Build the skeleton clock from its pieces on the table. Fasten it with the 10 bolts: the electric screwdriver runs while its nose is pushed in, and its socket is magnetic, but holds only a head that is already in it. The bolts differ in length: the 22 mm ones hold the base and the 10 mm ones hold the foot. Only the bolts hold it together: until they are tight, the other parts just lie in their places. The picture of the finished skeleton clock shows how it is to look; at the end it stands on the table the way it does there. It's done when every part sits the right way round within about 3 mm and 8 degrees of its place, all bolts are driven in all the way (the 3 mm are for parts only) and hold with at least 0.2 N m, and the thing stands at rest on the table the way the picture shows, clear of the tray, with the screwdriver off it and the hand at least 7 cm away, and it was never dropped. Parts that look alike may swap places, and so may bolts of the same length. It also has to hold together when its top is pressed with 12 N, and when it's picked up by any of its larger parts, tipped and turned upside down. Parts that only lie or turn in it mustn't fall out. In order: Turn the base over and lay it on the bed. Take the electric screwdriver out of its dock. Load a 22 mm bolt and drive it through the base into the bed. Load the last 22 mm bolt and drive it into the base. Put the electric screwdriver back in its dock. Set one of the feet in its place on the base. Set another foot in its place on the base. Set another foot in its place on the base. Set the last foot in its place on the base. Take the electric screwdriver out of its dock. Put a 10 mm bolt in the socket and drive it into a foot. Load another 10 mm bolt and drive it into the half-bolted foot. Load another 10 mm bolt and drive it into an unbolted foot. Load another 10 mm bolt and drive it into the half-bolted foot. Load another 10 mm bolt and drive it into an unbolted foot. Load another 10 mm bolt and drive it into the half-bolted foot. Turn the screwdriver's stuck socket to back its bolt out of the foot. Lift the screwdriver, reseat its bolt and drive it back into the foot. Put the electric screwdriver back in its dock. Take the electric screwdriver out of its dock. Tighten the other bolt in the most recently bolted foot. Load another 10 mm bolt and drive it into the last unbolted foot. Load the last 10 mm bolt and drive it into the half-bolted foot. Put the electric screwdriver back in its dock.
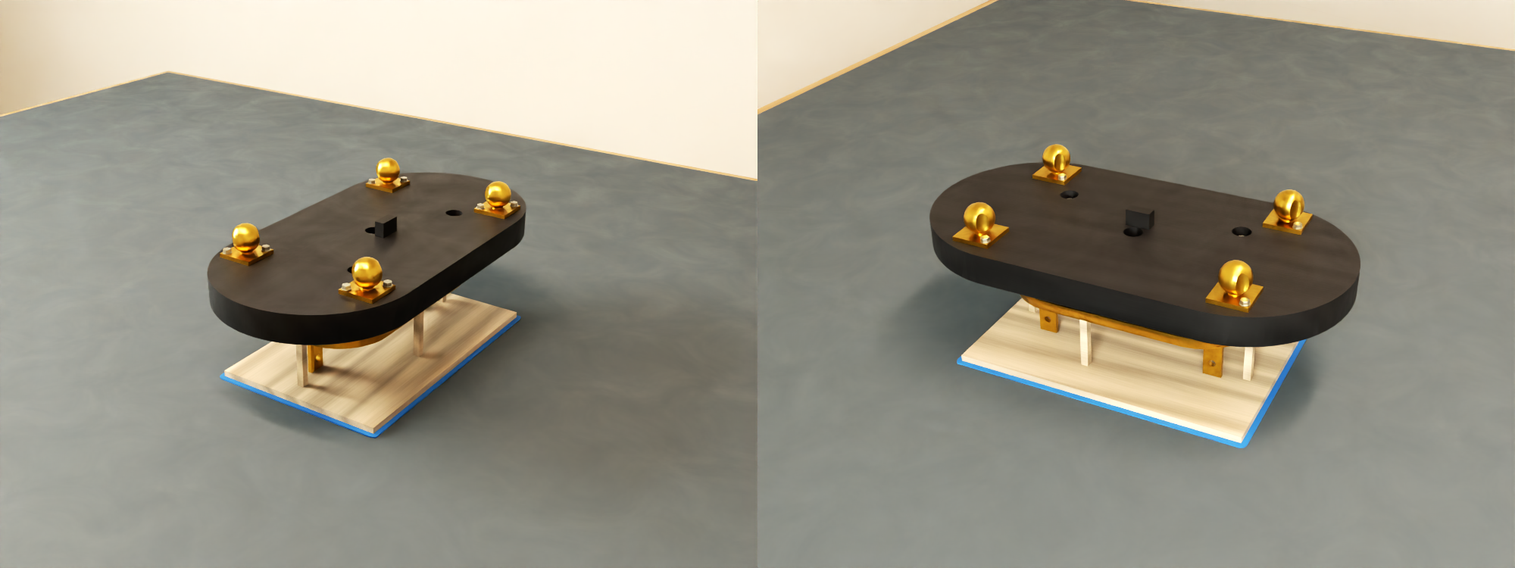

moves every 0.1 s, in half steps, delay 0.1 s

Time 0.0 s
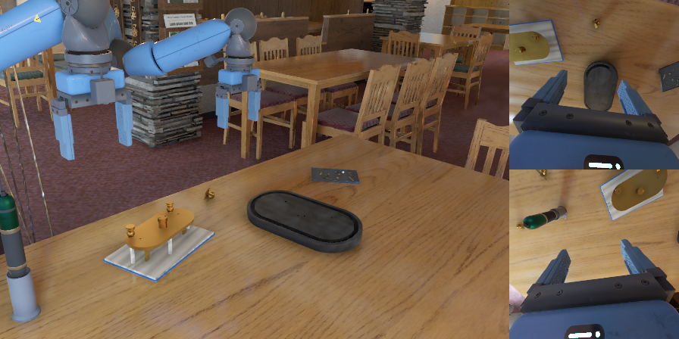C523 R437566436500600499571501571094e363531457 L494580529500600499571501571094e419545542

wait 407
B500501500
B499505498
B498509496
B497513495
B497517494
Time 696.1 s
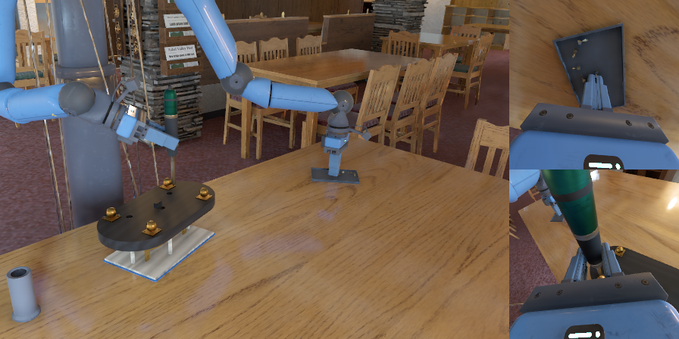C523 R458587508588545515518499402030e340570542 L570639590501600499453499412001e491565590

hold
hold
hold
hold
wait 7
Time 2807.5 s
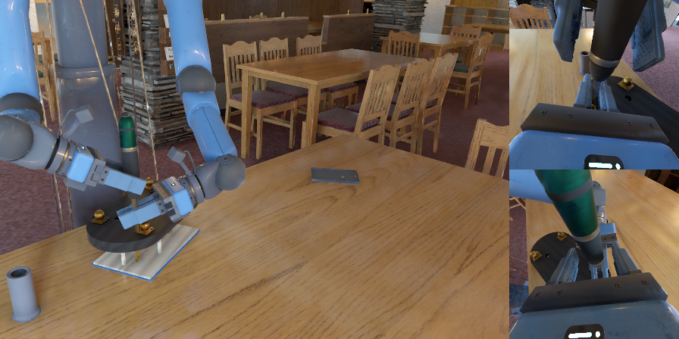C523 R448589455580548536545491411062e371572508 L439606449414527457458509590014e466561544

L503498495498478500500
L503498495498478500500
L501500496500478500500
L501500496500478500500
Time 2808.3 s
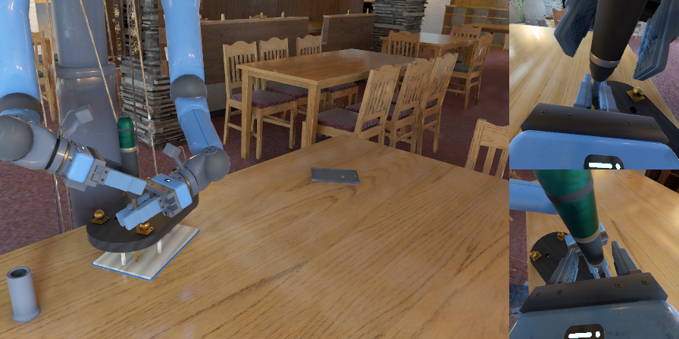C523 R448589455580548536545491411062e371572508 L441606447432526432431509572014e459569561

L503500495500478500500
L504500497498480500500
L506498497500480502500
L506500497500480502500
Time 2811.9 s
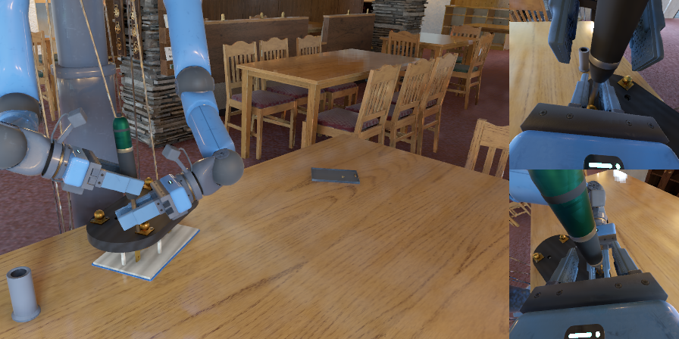C523 R447589454582543539545494411062e371571506 L439607450414533460461509592023e465561544

hold
hold
hold
hold
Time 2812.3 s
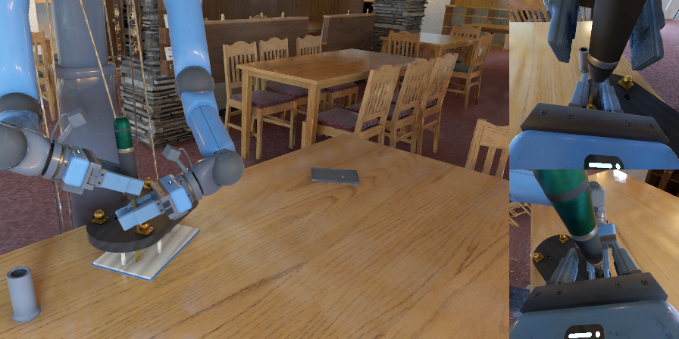C523 R447589454582543539545494411062e371571506 L439607450414533460461509592023e465561544

hold
hold
hold
hold
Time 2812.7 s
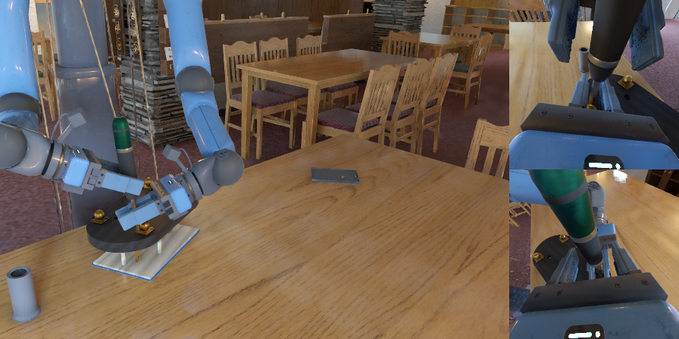C523 R447589454582543539545494411062e371571506 L439607450414533460461509592023e465561544

hold
hold
hold
hold
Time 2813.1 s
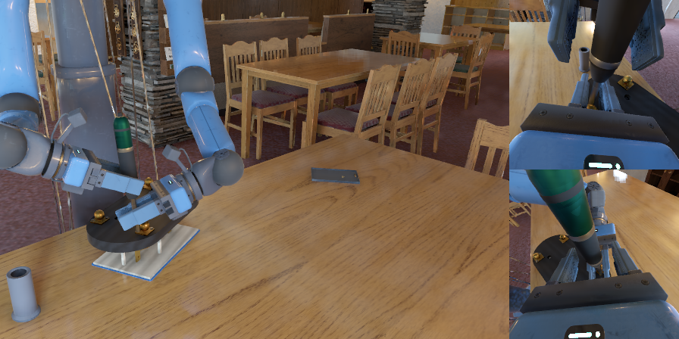C523 R447589454582543539545494411062e371571506 L439607450414533460461509592023e465561544

hold
hold
hold
hold
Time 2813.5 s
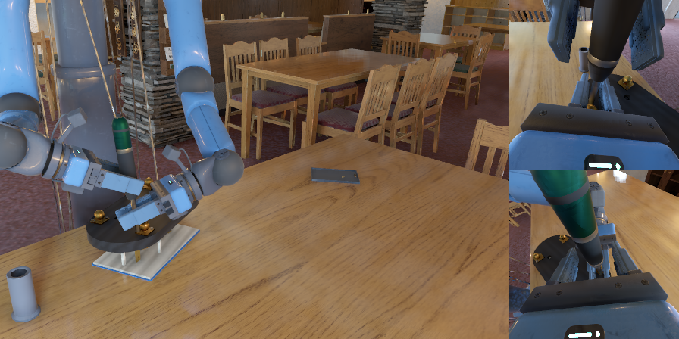C523 R447589454582543539545494411062e371571506 L439607450414533460461509592023e465561544

hold
hold
hold
hold
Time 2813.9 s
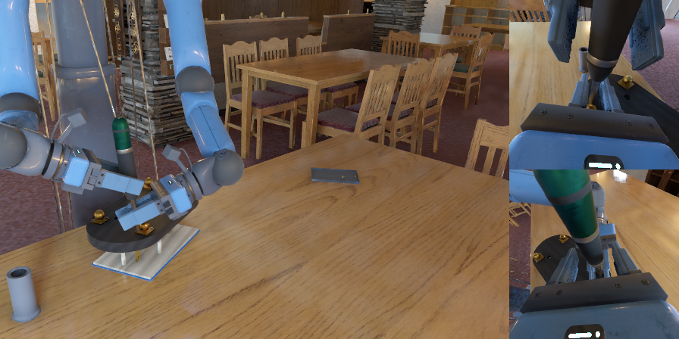C523 R447589454582543539545494411062e371571506 L439607450414533460461509592023e465561544

hold
hold
hold
hold
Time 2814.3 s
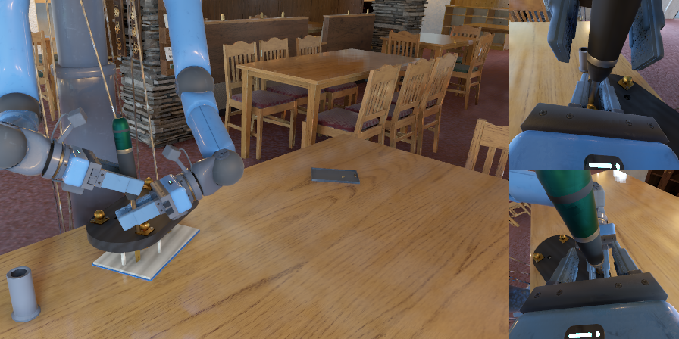C523 R447589454582543539545494411062e371571506 L439607450414533460461509592023e465561544

hold
hold
hold
hold
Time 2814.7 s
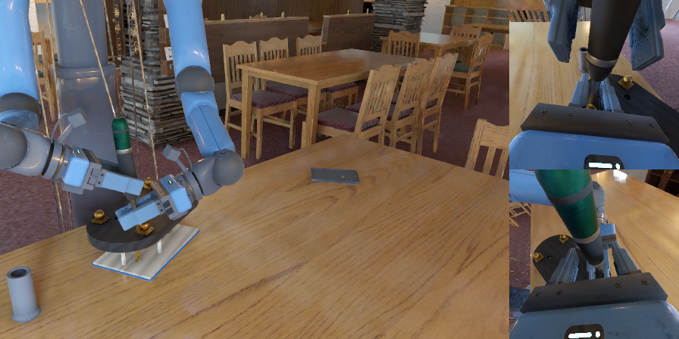C523 R447589454582543539545494411062e371571506 L439607450414533460461509592023e465561544

hold
hold
hold
hold
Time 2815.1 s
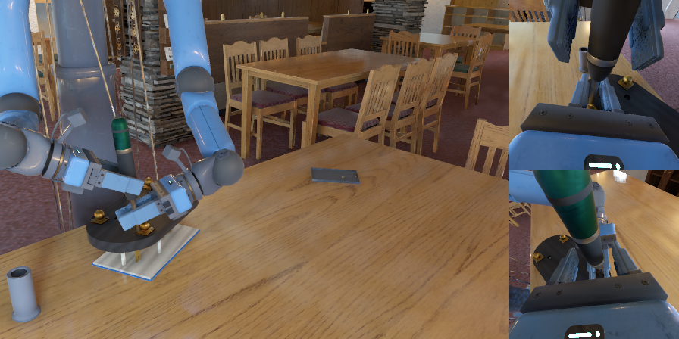C523 R447589454582543539545494411062e371571506 L439607450414533460461509592023e465561544

hold
L500500500500500500477
hold
hold
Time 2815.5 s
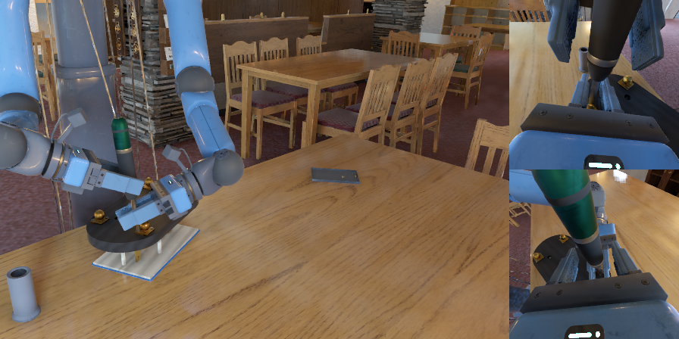C523 R447589454582543539545494411062e371571506 L439607450414533460461509592023e465561544

L500498500
hold
hold
hold
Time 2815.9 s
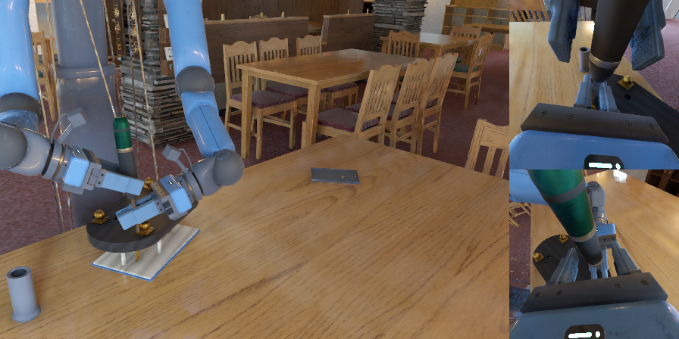C523 R447589454582543539545494411062e371571506 L439607449415533460461509592014e465561544

L500498498500494500500
L501498496500486500500
L501498496498480500500
L503498495498478500500
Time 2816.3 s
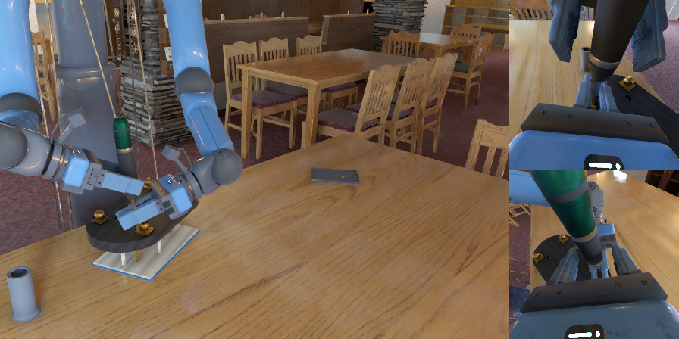C523 R447589454582543539545494411062e371571506 L439607449417534456456508590014e464562547

L503498495498478502500
L503498495500478502500
L504498497500478500500
L504498497498478500500
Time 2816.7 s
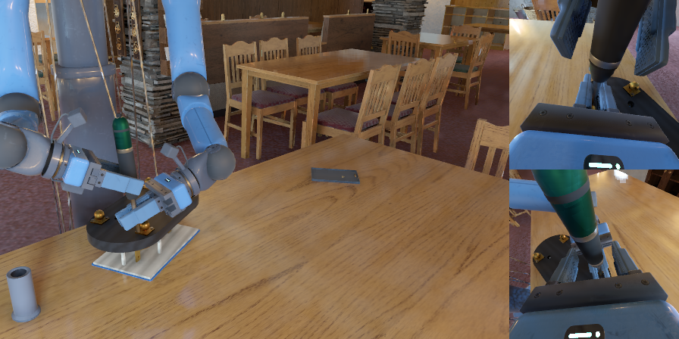C523 R447589454582543539545494411062e371571506 L440607448425533443442508581014e461567555

L504498497498478500500
L504498497500478500500
L504498497500480500500
L506498497500480502500
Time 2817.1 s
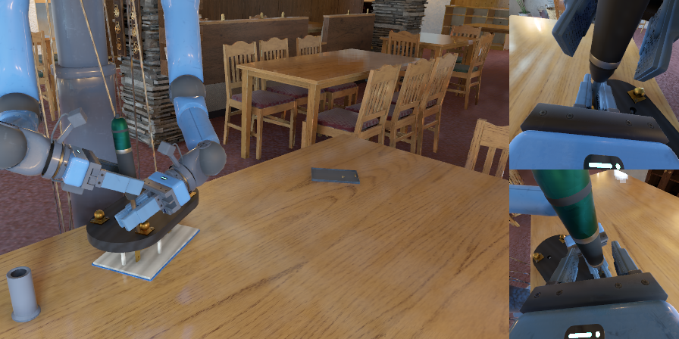C523 R447589454582543539545494411062e371571506 L441607447435533431430509570014e458570562

L506500497500478502500
L504500497500478500500
L504500499500478500500
L506500499500478500500
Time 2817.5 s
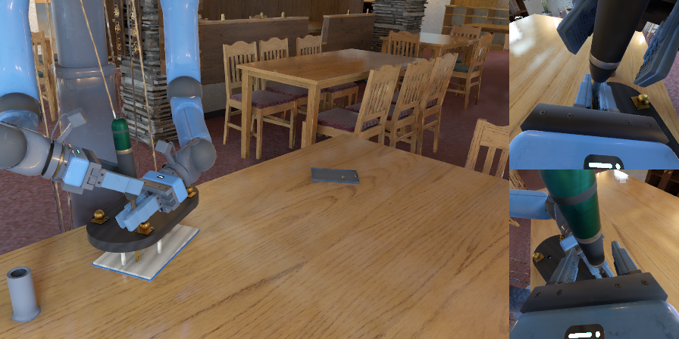C523 R447588454582543539545494411062e371571506 L442607446447532422419509558014e456572568

L506500499500480500500
L506502499500480500500
L504502499500484500500
hold
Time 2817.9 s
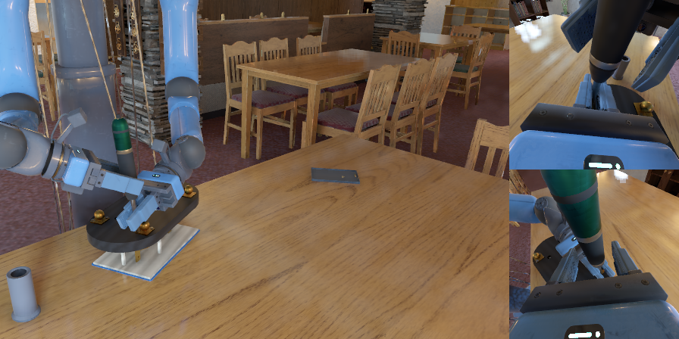C523 R447589454582543539545494411062e371571506 L443607445460532414411509545014e453573573

hold
hold
hold
hold
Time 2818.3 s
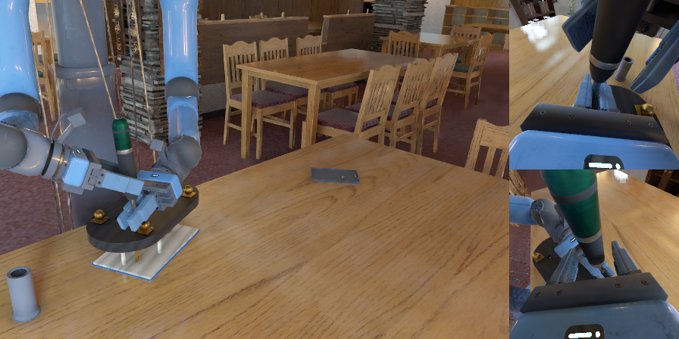C523 R447589454582543539545494411062e371571506 L443607445463532413410509542014e453573574

hold
R500500500 L500502502502500500515
L500502502502500500509
hold
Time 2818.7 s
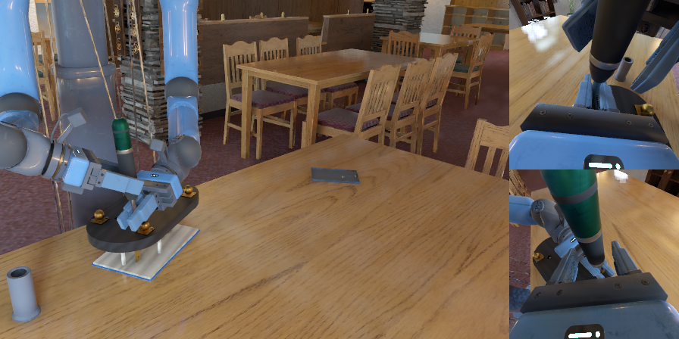C523 R447589454582543539545494411062e371571506 L443607445463531413410509542014e453573574

R498498500
R500498500 L500502500502502500500
R500498498502500500500 L496498501502514500500
L492498501502526500500
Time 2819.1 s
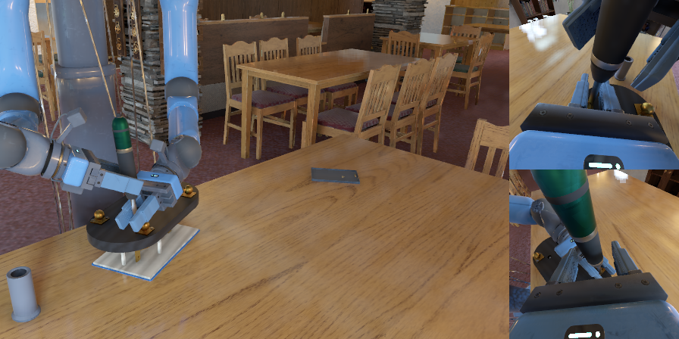C523 R447588454582543539545494411062e371571506 L443607446462532413410509542023e453573574

L494498503502532500500
L495500505502532500500
L493500507502532500500
L493498507500532500500
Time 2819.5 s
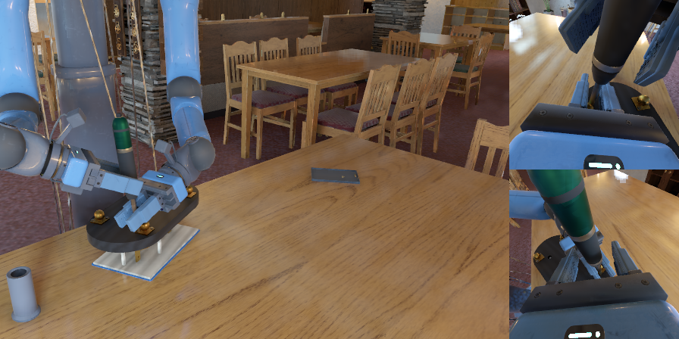C523 R447588454582542539545494411062e371571506 L441607446445533424421508561023e456571567

L493498507500532500500
L493502507502532500500
L493502507502532500500
L495500507502532500500
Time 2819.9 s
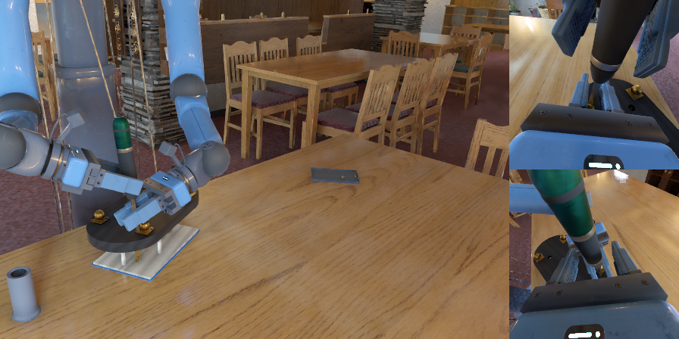C523 R447588454582542539545494411062e371571506 L440607448428533439438508578023e460568557

L495500507502532498500
L495500507502530498500
L497500505502520500500
hold
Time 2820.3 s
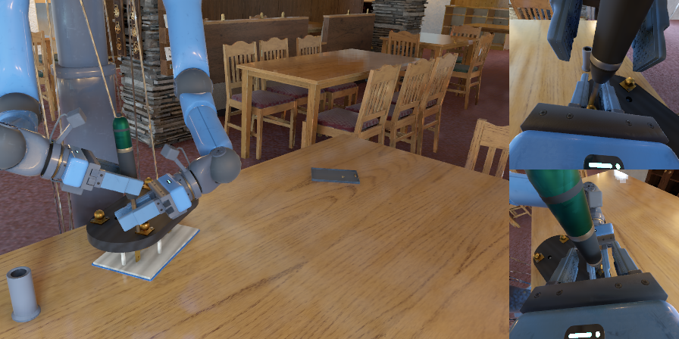C523 R447588454582542539545494411062e371571506 L439607449416534458458508590023e465562546

hold
hold
hold
hold
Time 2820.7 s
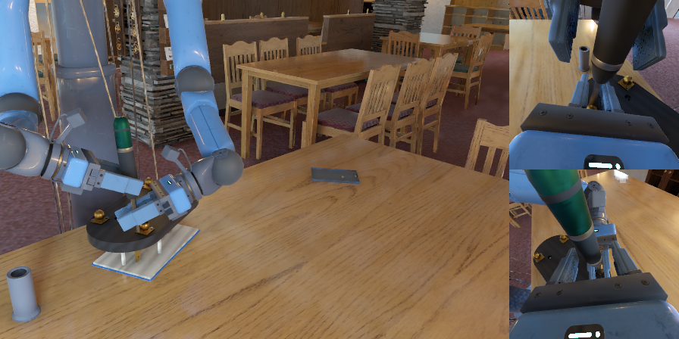C523 R447588454582542539545494411062e371571506 L439607449415534461461508592023e465560544

hold
hold
hold
hold
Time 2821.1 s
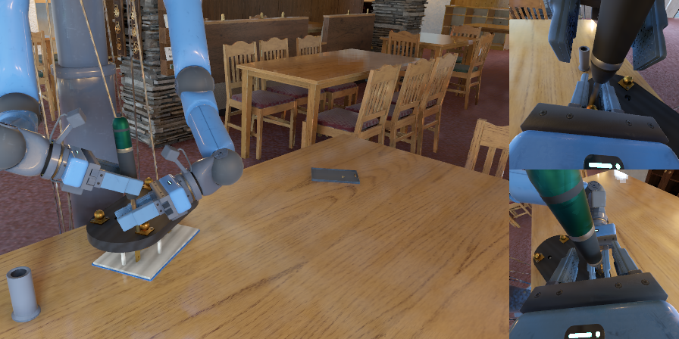C523 R447588454582542539545494411062e371571506 L439607449415535461461508592023e465560544

hold
hold
hold
hold
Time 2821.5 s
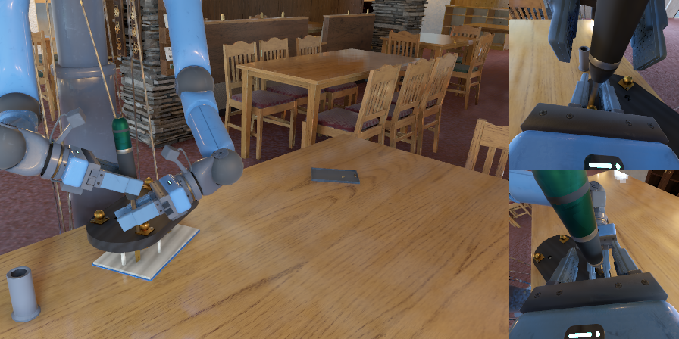C523 R447588454582542539545494411062e371571506 L439607449415535461461508592023e465560544

hold
hold
hold
hold
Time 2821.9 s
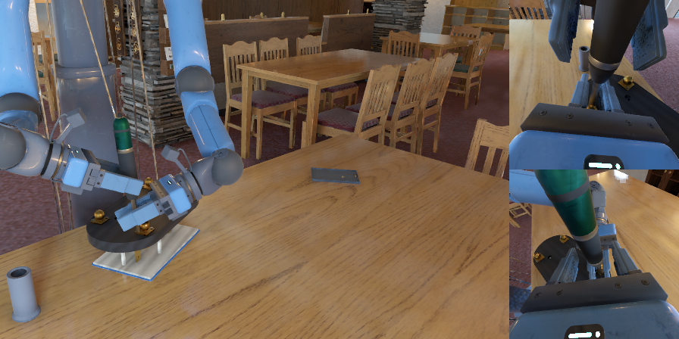C523 R447588454582542539545494411062e371571506 L439607449415535461461508592023e465560544

hold
hold
hold
hold
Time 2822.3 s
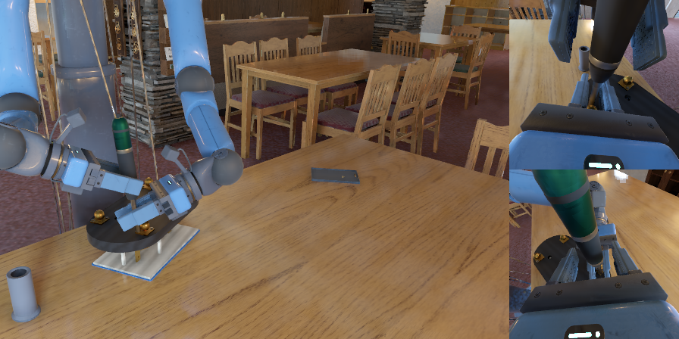C523 R447588454582542539545494411062e371571506 L439607449415535461461508592023e465560544

hold
hold
hold
hold
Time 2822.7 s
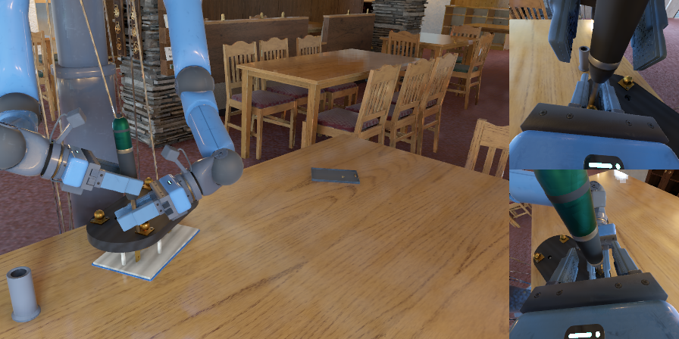C523 R447588454582542539545494411062e371571506 L439607449415535461461508592023e465560544

hold
hold
hold
hold
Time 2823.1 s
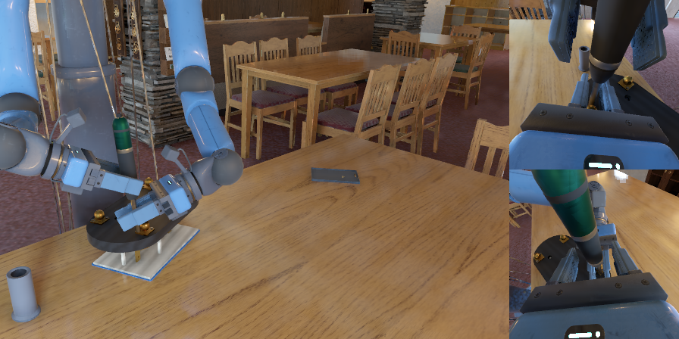C523 R447588454582542539545494411062e371571506 L439607449415535461461508592023e465560544

hold
hold
hold
hold
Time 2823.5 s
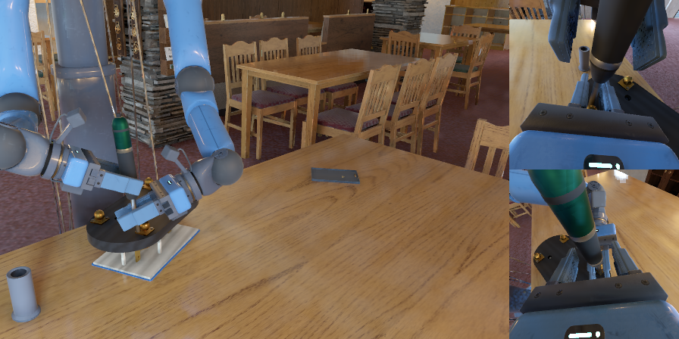C523 R447588454582542539545494411062e371571506 L439607449415535461461508592023e465560544

hold
R500500500500500500488
R500500502500500498500
R500498502500500498475 L500500502502500498500
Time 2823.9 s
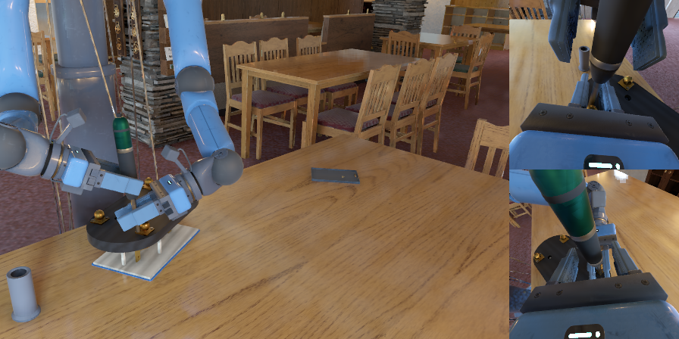C523 R447588454582542539545494411062e371571506 L439607449415535461461508592023e465560544

R498500502498500498500 L500500502504500497500
R496502503498500498500
hold
hold
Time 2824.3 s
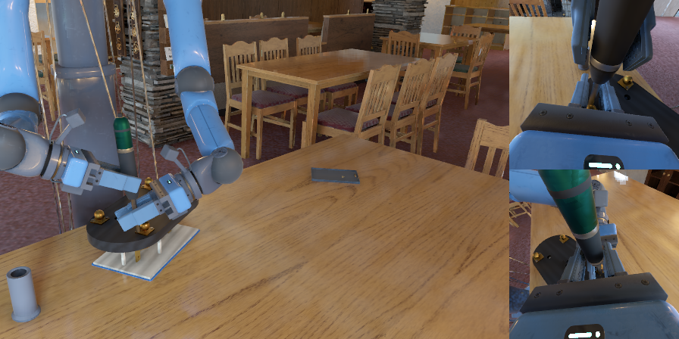C523 R446589454582542539545493411037e370571507 L439607449415536461461507592023e465561544

L500500500500500500477
hold
hold
hold
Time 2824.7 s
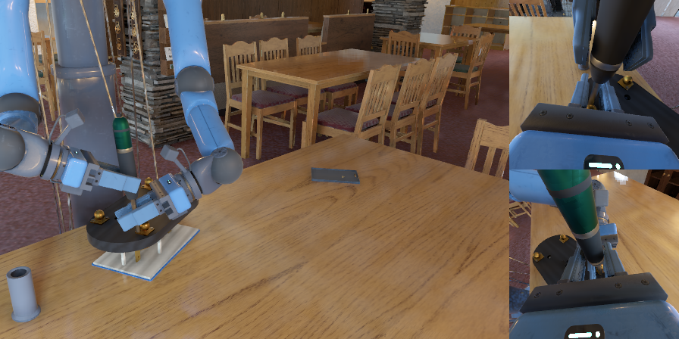C523 R446589454582541539545493411037e370571507 L439607449415536461461506592023e465561544

hold
hold
hold
hold
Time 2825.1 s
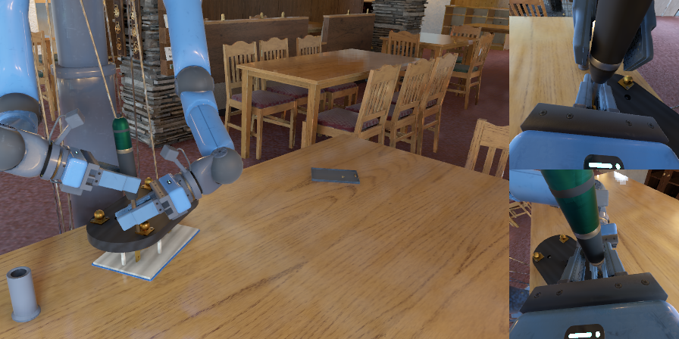C523 R446589454582541539545493411037e370571507 L439607449415536461461507592014e465561544

R500498498 L498500500500498500500
R497498494506500497500 L500500500500492500500
R497498492510500497500 L502498498500486500500
L502498498500484500500
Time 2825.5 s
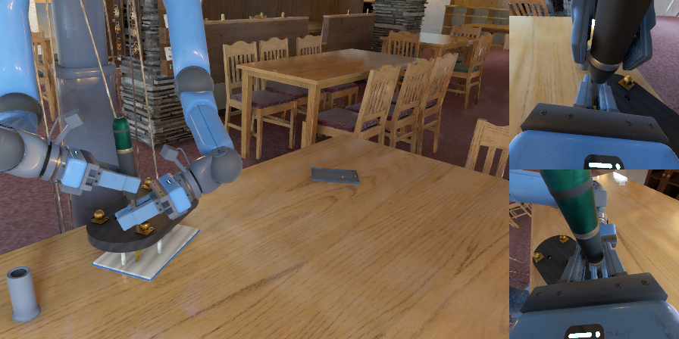C523 R446589454583540539545494411037e370571506 L439607449416536459459507591014e465562545

R500498498502500500500 L502498498498484500500
R500498500502500502500 L502498498498484502500
R500498498 L504498497500484502500
R501500496502500502500 L504500497500484502500
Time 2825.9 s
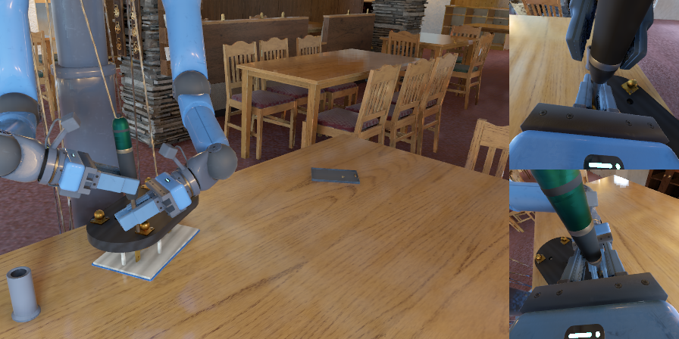C523 R446588453583538541545497411037e371571504 L439607448422536449448507585014e462565552

R501500496504500501500 L504498497500484500500
R501500496506500501500 L504500499500484500500
R503500495504500501500 L504498499498484500500
R502500500 L502498500498484500500
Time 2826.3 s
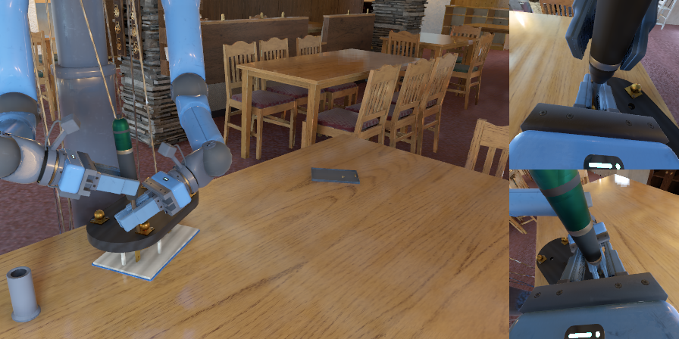C523 R446589452582538542546500411038e371570503 L440607447428536440438506578014e460568557

R500500502498500498500 L502498500498484500500
R499498504496502499500 L502498500498484500500
R497498505496502499500 L502498498500484500500
R499498504500500500500 L504500497500482500500
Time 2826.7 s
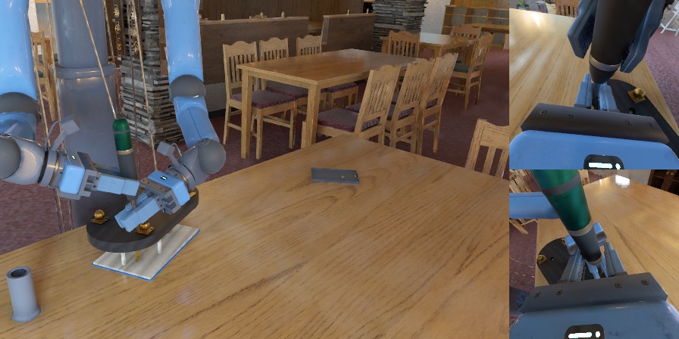C523 R446588452583538542545499411037e371570503 L441607447435535432430506571014e458570562

R502498500502500502500 L504500499500482500500
R503500495505500503500 L504500499500484500500
R501502496 L504500499502484502500
L504500499502484500500
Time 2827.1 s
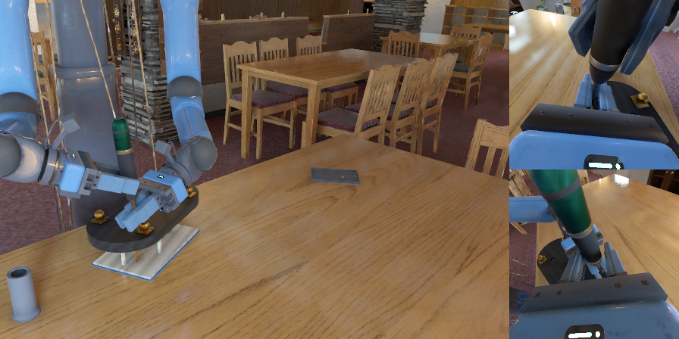C523 R446588452582538542545501411037e371570503 L441607446445535424421507561014e456571566

R500498502498500498500 L504500499500486500500
R499498504495500497500 L504500499500484500500
L506500499500484500500
R500500500500500500500 L504500499500484500500
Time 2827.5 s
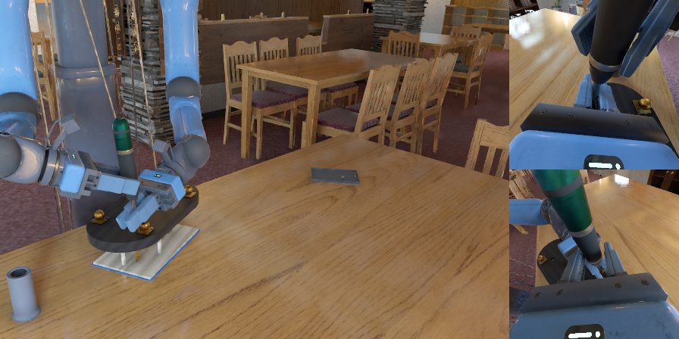C523 R446588452582538542546499411037e371570503 L442607445454535419414507551014e454572570

R502498500502500502500 L504500499502484502500
hold
R502500500
hold
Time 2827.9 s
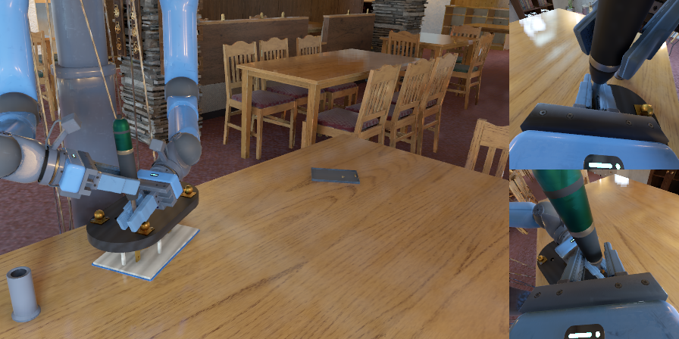C523 R446588452582538542545500411037e371570503 L443607445462535414410507542014e453573573

hold
L500500500500500500500
hold
hold
